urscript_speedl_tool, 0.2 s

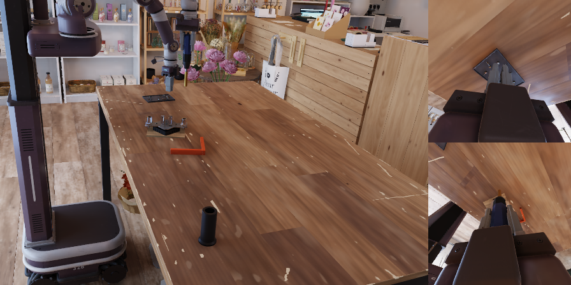R -90 331 1730, 0 100 0, 99 0 -16, 33. L -189 604 2021, -1 100 -1, -38 -1 -92, 8. Base. Camera 1426, 3 40 91, 100 -7 0

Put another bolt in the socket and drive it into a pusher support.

speedl(in_tool([0.000, 0.000, 0.000, 0.00, 0.00, 0.00]), a=5) # right
rq_move(194) # right
speedl(in_tool([-0.003, -0.004, 0.017, 0.00, 0.00, 0.00]), a=5) # left
rq_move(230) # left
set_base([0.000, 0.000, 0.00])
